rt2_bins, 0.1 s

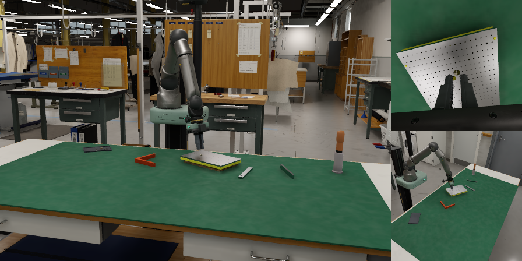R 453 297 72, 13 17 -98, -80 60 0, 11. Base. Camera 2292 728 532, -95 -24 -20, -24 97 1

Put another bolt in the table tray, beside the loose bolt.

0 128 128 128 128 128 128 229 128 128 128
